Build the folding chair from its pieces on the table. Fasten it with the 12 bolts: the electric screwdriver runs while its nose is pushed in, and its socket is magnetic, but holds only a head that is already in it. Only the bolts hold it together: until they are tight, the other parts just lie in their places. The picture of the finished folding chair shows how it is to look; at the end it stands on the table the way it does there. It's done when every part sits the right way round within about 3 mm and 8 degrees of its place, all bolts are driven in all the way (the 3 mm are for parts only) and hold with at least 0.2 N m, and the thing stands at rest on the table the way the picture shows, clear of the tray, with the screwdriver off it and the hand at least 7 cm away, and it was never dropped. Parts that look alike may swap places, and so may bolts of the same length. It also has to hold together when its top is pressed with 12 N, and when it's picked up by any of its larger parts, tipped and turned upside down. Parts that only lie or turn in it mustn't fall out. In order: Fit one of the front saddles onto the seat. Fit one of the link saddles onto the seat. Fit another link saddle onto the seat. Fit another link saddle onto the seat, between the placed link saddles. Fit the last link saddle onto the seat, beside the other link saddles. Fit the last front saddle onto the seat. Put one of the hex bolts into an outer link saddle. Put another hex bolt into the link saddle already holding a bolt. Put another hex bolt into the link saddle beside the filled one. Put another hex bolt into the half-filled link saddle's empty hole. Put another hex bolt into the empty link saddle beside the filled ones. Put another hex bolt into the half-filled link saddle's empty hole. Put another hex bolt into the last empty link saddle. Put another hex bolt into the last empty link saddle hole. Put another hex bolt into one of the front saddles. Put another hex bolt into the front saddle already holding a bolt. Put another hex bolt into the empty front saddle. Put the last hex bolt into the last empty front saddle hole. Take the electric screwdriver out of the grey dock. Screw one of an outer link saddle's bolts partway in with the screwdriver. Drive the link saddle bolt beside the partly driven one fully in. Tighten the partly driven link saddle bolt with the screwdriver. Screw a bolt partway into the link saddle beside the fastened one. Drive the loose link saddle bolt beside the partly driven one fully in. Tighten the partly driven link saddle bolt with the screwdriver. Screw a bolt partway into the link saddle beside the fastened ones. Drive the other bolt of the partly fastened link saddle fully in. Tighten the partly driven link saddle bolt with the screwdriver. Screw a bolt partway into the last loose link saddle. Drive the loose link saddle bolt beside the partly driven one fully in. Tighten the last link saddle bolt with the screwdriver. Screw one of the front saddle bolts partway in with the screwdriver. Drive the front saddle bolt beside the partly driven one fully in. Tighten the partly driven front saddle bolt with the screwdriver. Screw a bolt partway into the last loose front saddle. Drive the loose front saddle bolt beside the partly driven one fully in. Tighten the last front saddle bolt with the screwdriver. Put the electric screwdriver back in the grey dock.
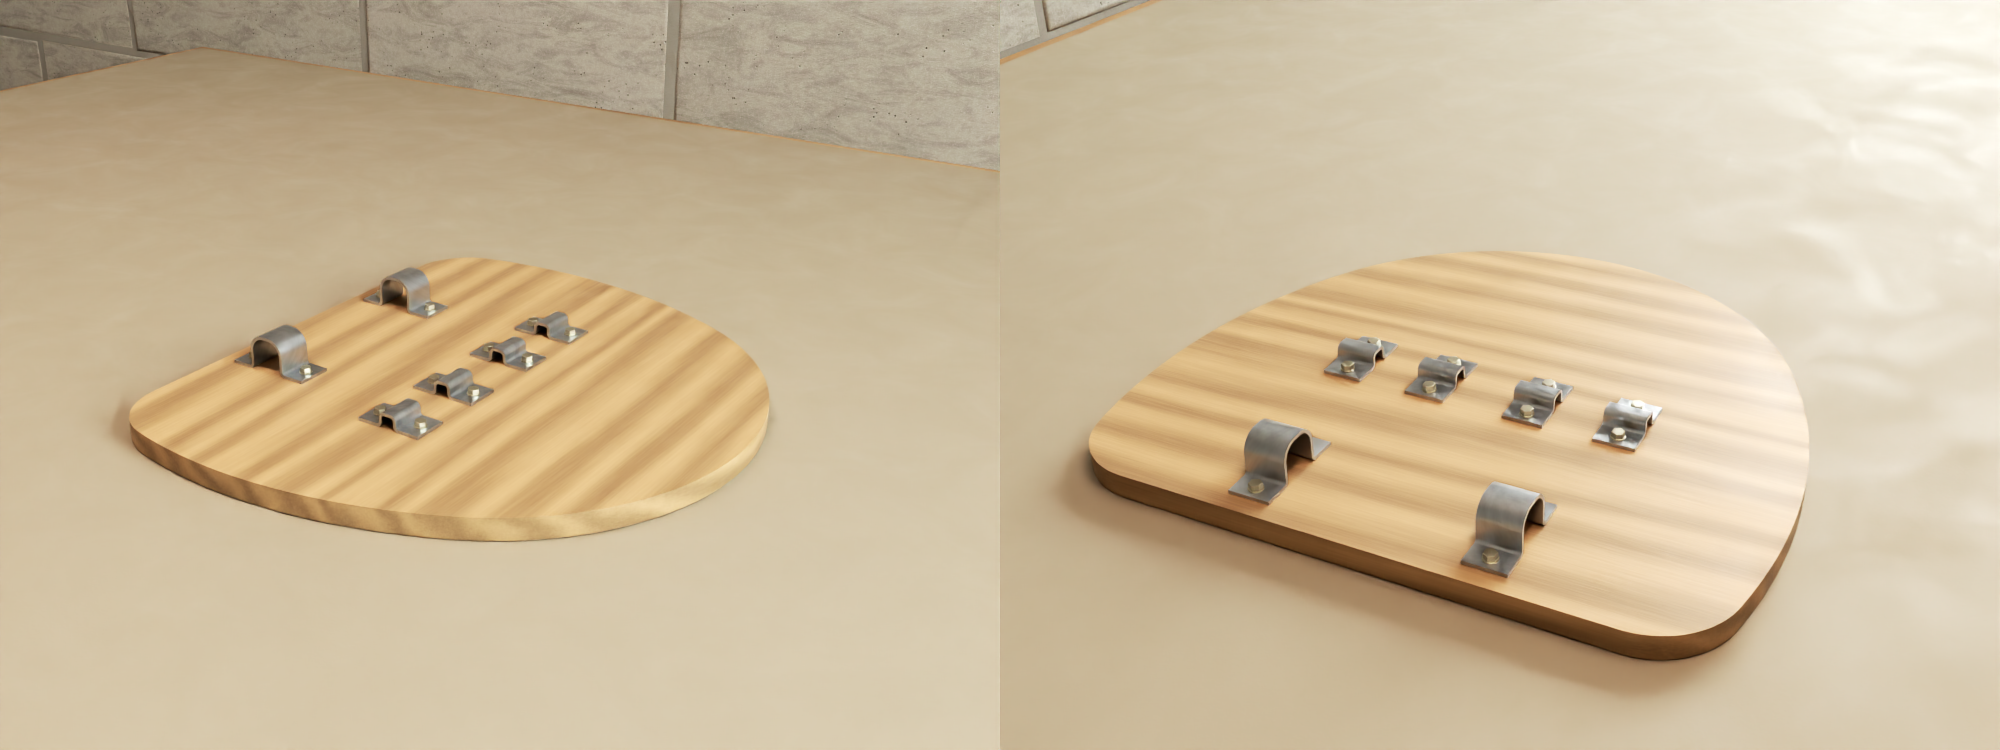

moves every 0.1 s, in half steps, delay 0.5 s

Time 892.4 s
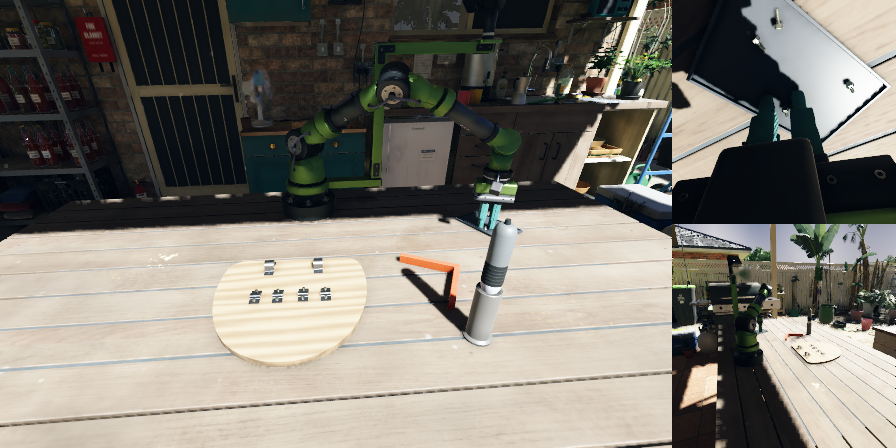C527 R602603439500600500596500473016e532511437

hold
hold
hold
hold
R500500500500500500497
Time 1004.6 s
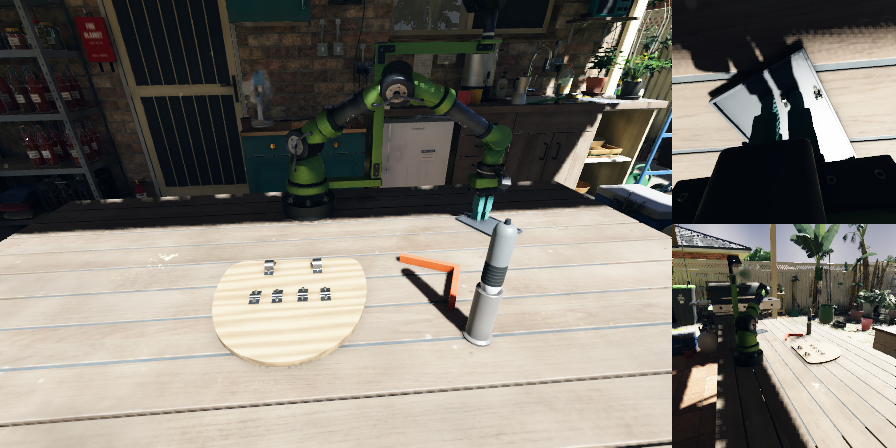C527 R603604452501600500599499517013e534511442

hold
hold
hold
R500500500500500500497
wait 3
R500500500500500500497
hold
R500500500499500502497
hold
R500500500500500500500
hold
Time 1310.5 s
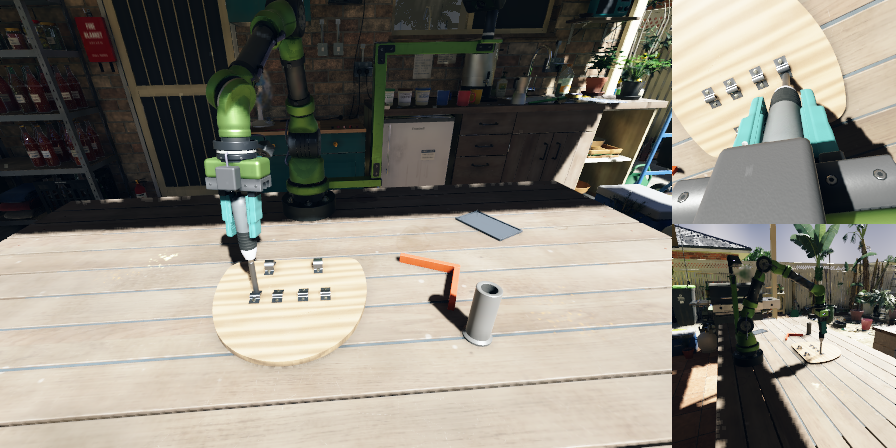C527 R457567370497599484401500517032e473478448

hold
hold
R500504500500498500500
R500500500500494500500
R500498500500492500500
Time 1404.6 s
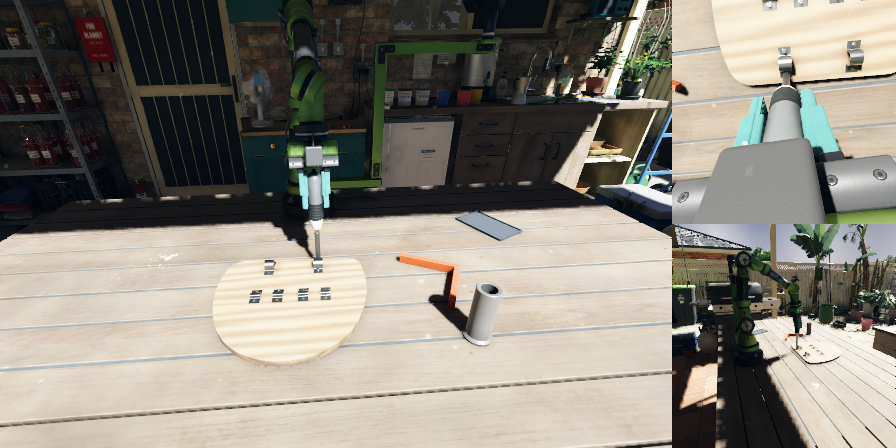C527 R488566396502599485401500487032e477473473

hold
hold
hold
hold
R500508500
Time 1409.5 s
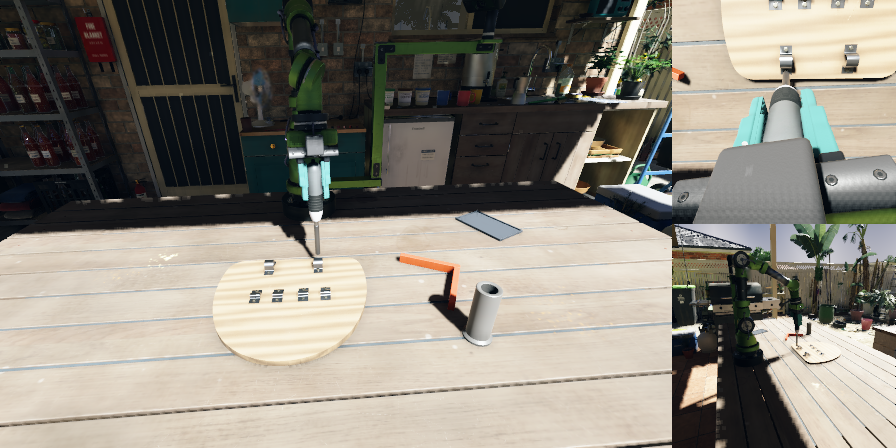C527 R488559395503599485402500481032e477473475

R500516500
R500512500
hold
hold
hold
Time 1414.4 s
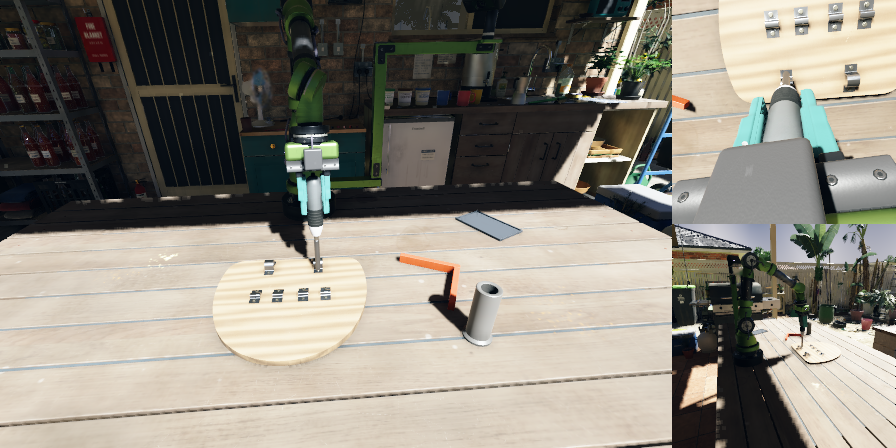C527 R488565387502599485401500487032e478473465

R500506500
R499508502
hold
hold
R500506500
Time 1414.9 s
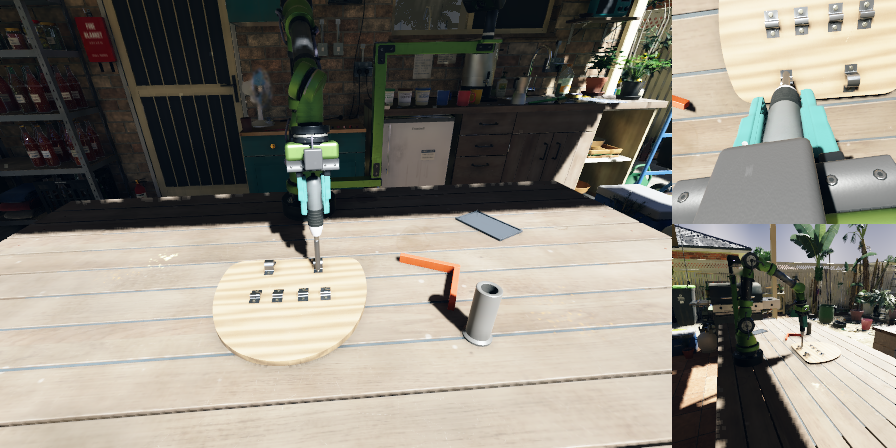C527 R488565387502599485401500487032e478473465

hold
R500506500
R500508500
R502508501
hold
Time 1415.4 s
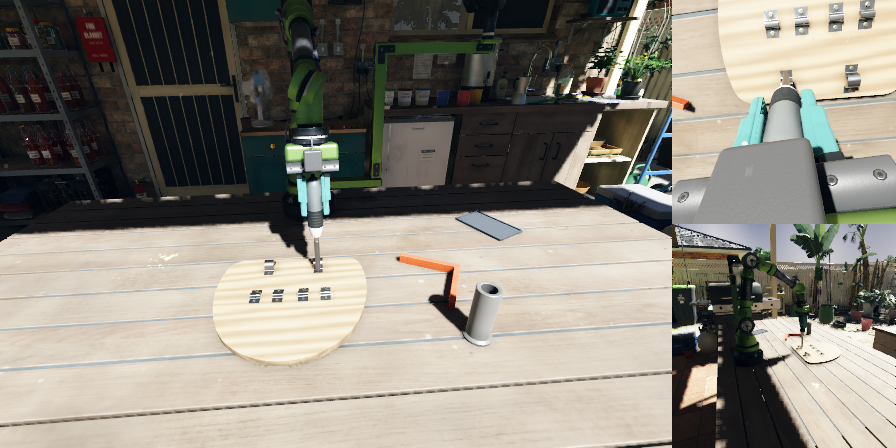C527 R488565387502599485401500487032e478473465

R500506503
hold
R497506503
R496508502
R497508500
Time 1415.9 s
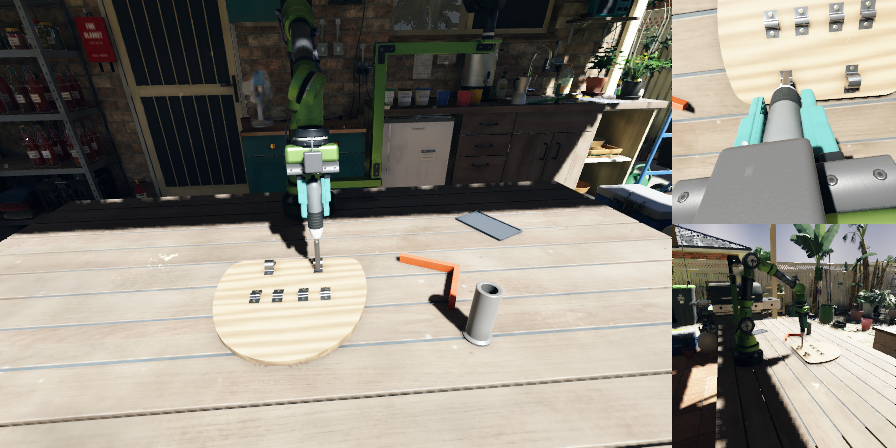C527 R488566387502599485401500487032e478473464

hold
R500506500
R500508500
R502508501
hold
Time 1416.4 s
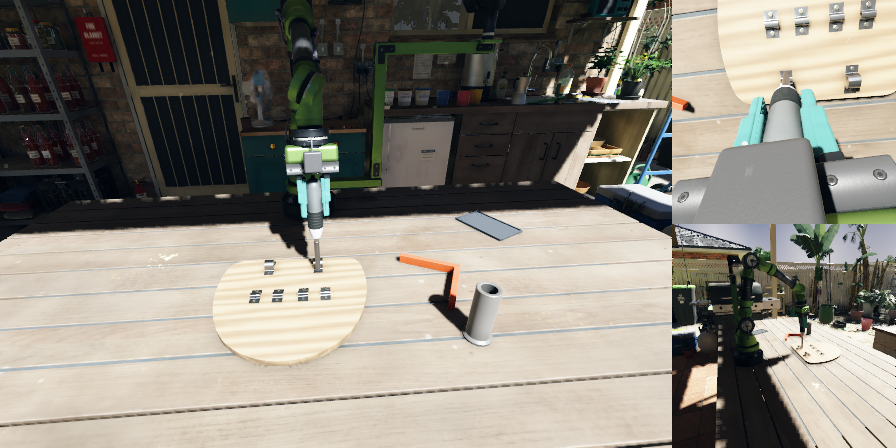C527 R488566387502599485401500487032e478473464

hold
hold
R499508502
hold
hold
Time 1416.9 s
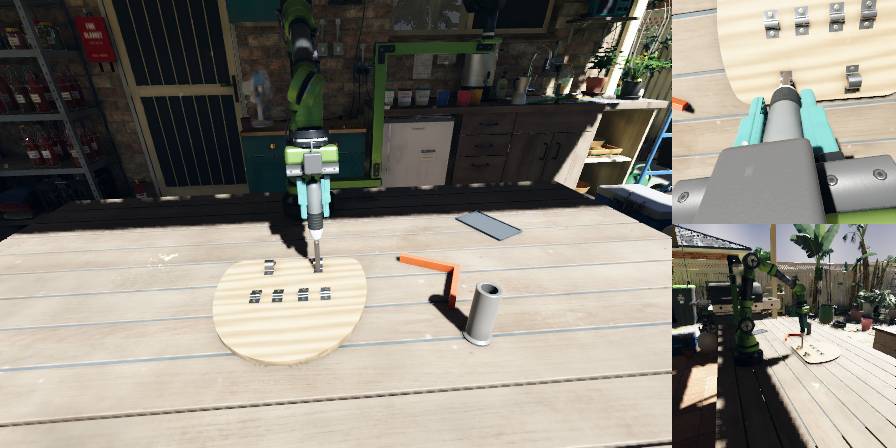C527 R488566387502599485401500487032e478473464

hold
hold
R499508502
hold
hold
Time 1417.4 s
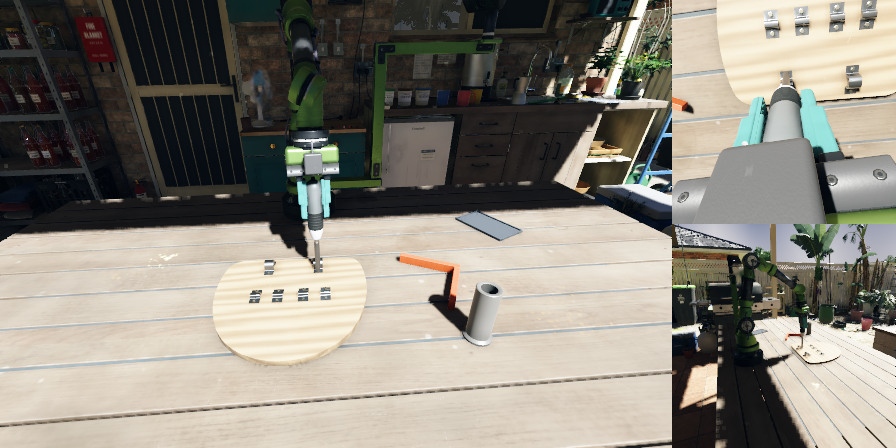C527 R488567387502599485401500487032e478473464

hold
hold
hold
R500508500
hold
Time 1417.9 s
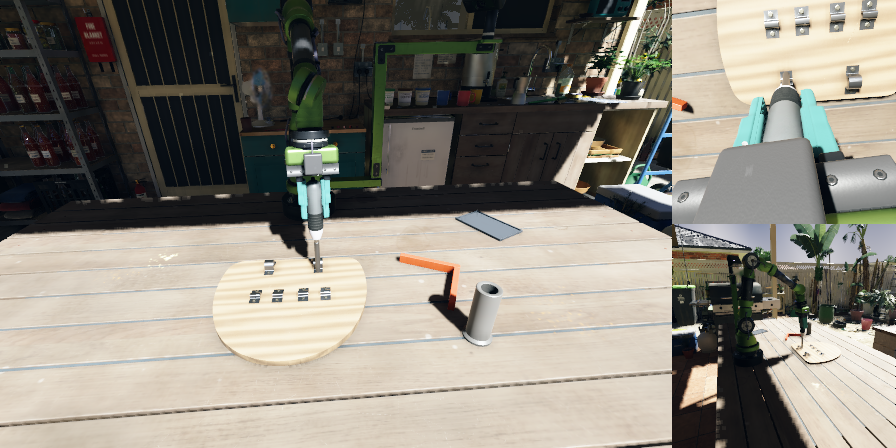C527 R488567387502599485401500487032e478473464

hold
hold
hold
hold
hold
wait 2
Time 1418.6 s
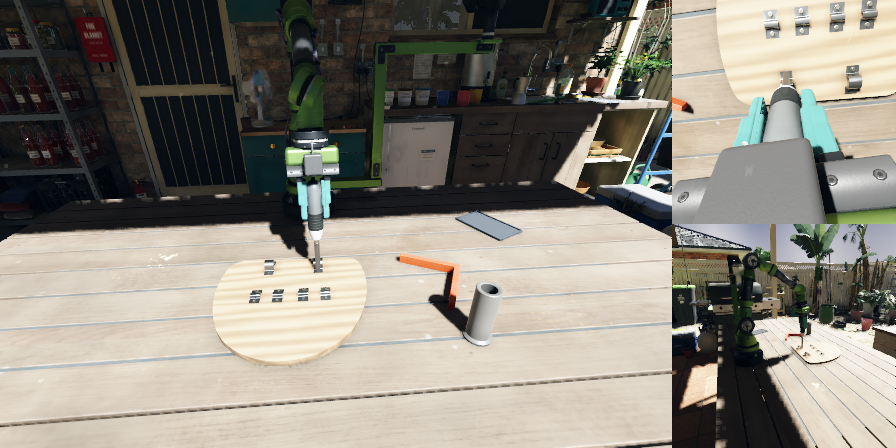C527 R488567387502599485401500487032e478473463

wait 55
R499506502
R500502503500496500500
R502498501500494500500
R502496501500492500500
R500492503500492500500
R499490502500494500500
R500486500
R500488500
R501492498500498500500
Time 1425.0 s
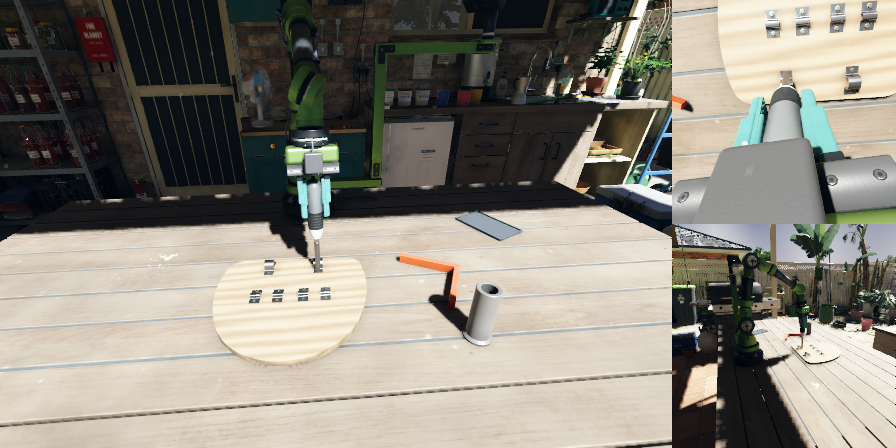C527 R488566387502599485401499483032e478473464

R501494498
hold
hold
hold
hold
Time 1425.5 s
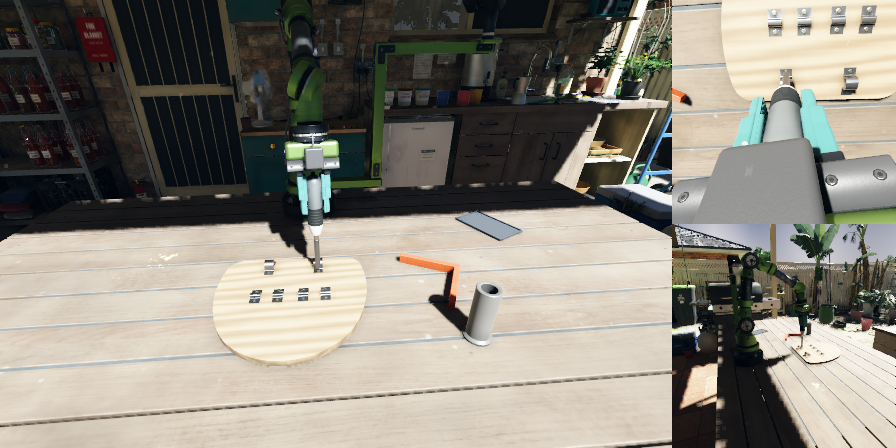C527 R488564387503599485402500480032e478473465

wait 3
R499496502
R499490502
R504476498
R515460492500498500500
R536456481498494499500
R554462465497492500500
R574468453497490500500
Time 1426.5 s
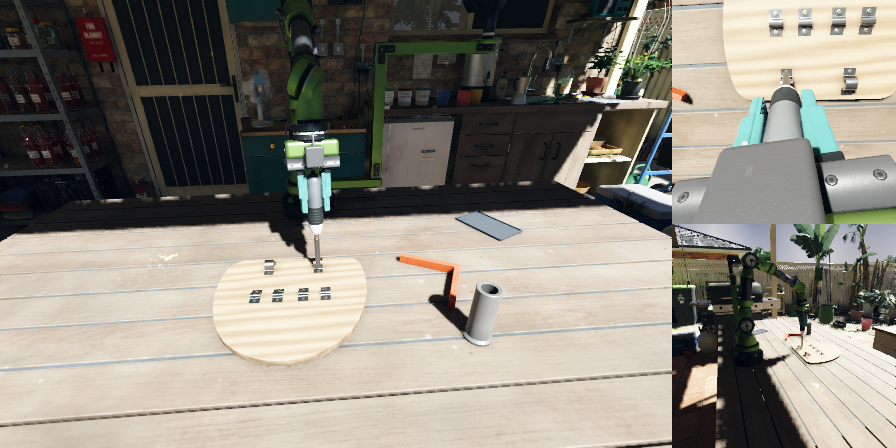C527 R488563387503599485402500480032e478473466

R584468446496488499500
R590468446497486497500
R589468448497486497500
R587470449496486499500
R587470449496486499500
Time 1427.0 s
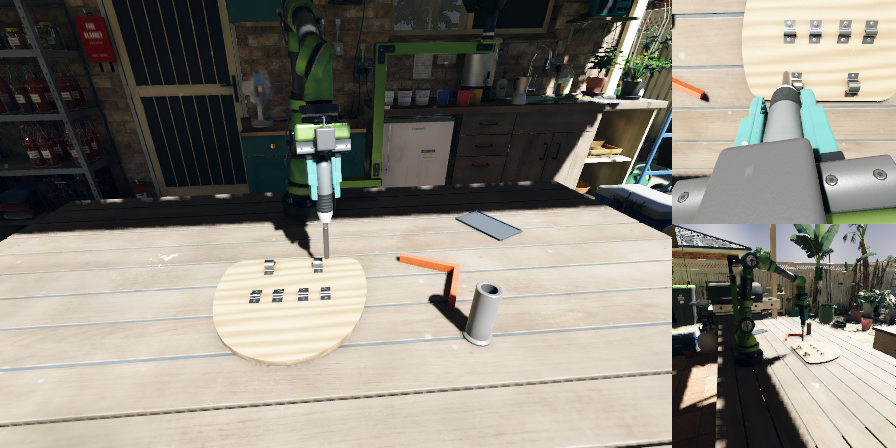C527 R497554382503599484403499476032e479474462

R587468449497488497500
R585468449497488497500e546536442
R585470452496486499500
R582476455496488499500
R575484457494490498500
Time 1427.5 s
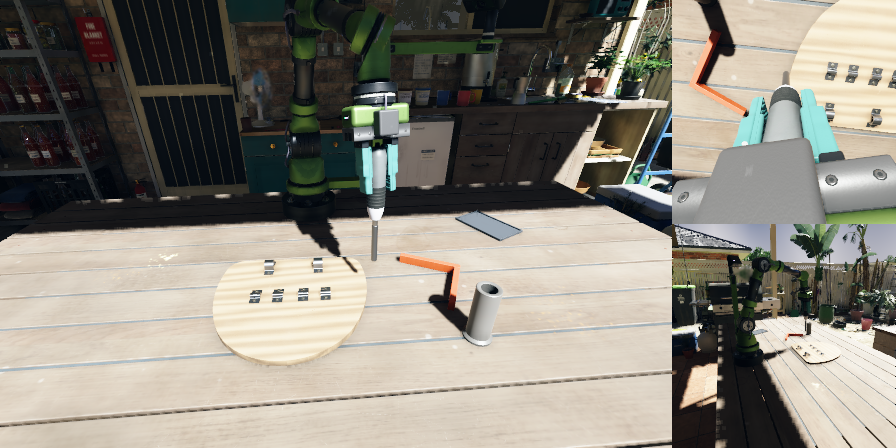C527 R521546368506598483407499464032e485479446

R568496459495490496500
R560504462495490496500
R550508467497492497500
R537514476496494499500
R520522486
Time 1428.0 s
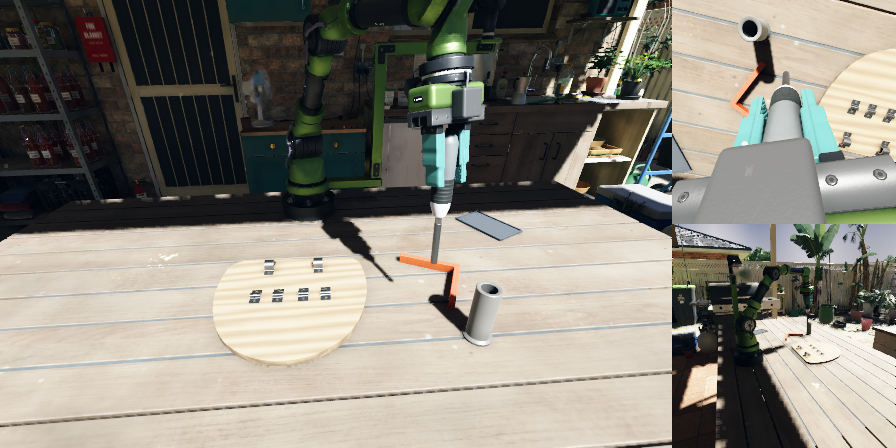C527 R543539355509598481411499454032e498491430

R508526491
R503530497
R501530498
R501528498
R500530497502500501500
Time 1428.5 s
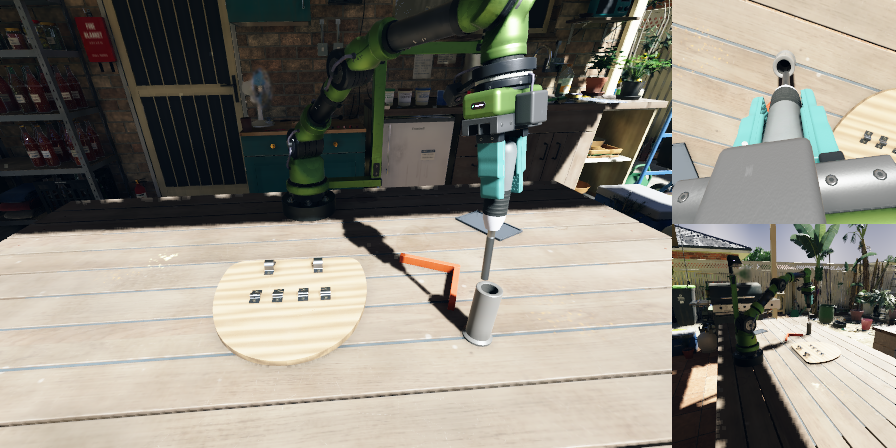C527 R557542347512597479415499447032e507503422

R500530497
R501532496504500501500
R502534494506500502500
R504534493507500504500
R505532494507500504500
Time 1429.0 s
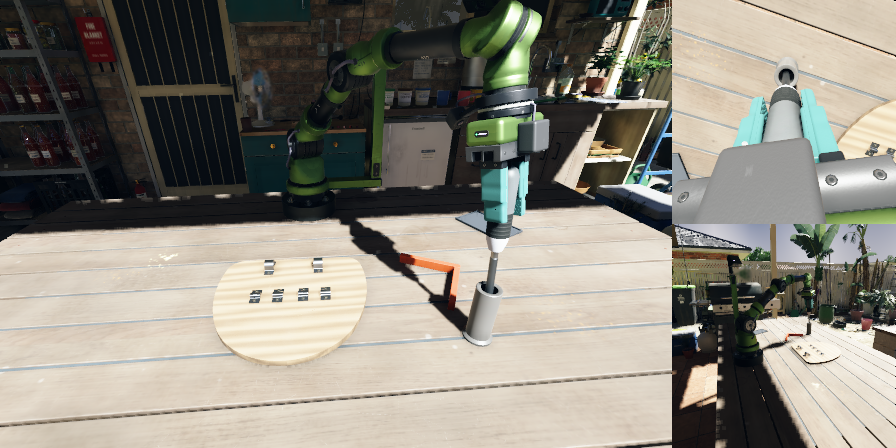C527 R557550346512597479415499447032e507503422

R504530493505500504500
R504528495503500503500
R503524497503500503500
R501516498
R500508500
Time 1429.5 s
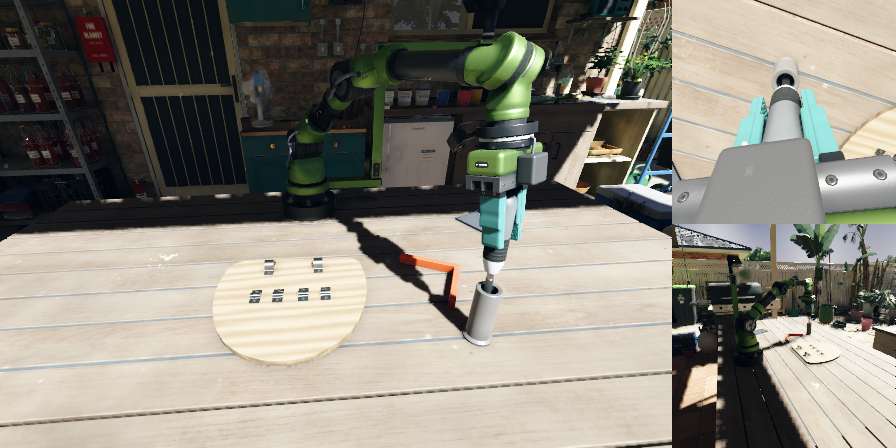C527 R558560344510598485415500447032e509510418

hold
R500498500
hold
hold
hold
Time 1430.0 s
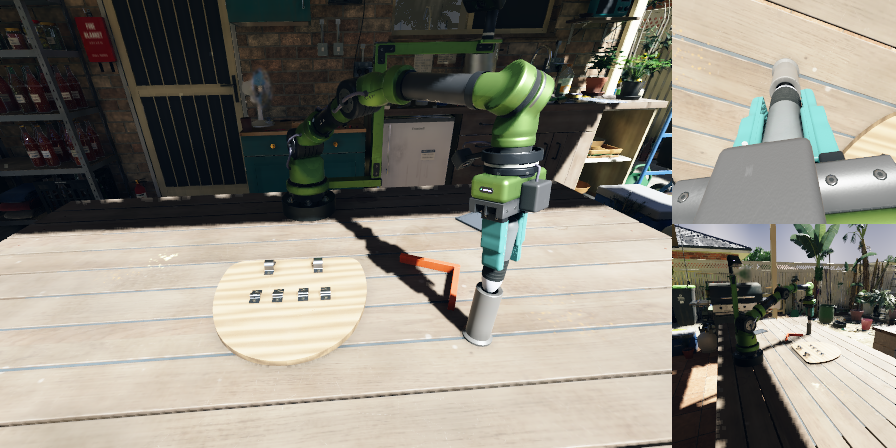C527 R559566344508599487415499447032e511515416

R500502500
R500506503
R500508503
R500508500
R500510500
R500512500
R500498500
hold
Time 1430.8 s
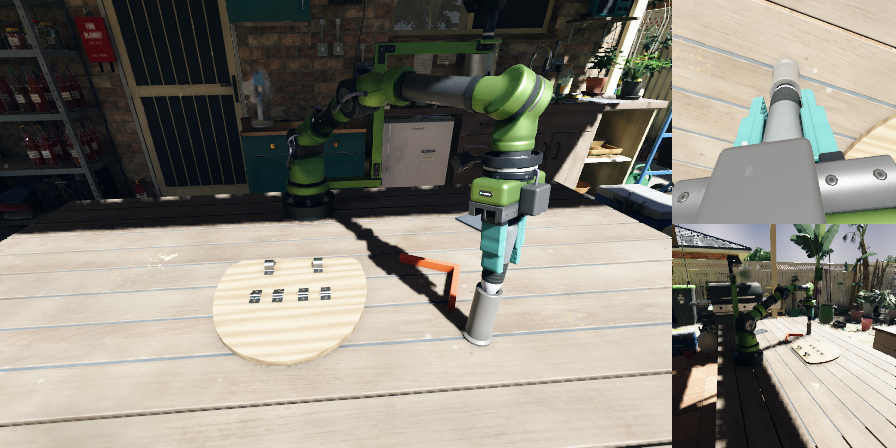C527 R559567344508599486415499447032e511514416

hold
hold
hold
hold
R500498500500500500534
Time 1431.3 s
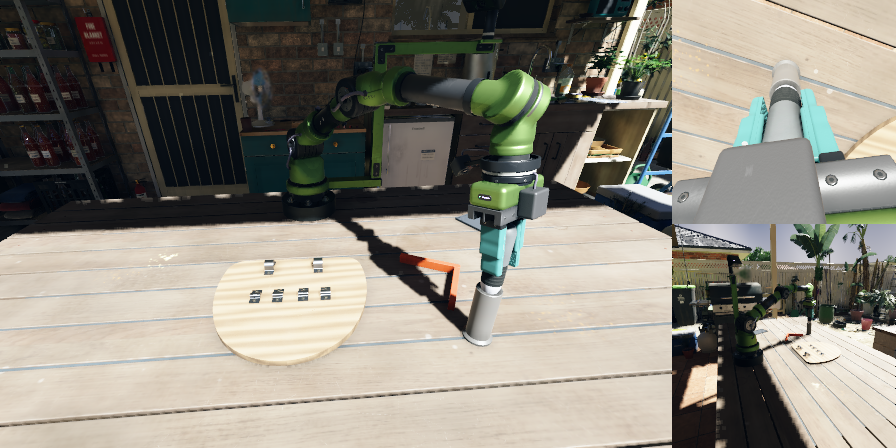C527 R559568344508599487415500447032e511514416

R499500502
hold
hold
hold
hold
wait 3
